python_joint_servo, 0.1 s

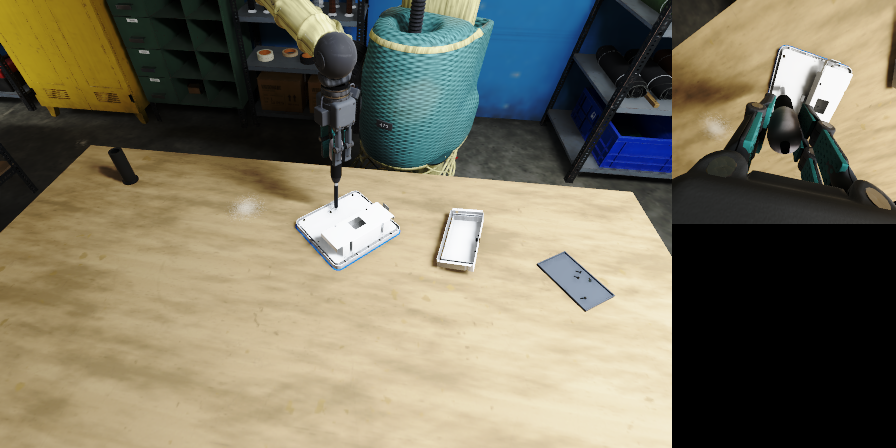R joints 140 20 63 108 -47 -73 -90, 595 63 216, 1 1 -100, 34 94 1, 32. Torso joints 393. Base. Camera 1209 475 750, -57 -38 -73, -55 83 -1
arm.servo_j([2.442, 0.352, 1.104, 1.880, -0.815, -1.281, -1.576])
arm.gripper.move(0.032)
torso.move(0.393)
base.move(0.000, 0.000, 0.000)

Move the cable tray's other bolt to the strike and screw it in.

arm.gripper.move(0.000)
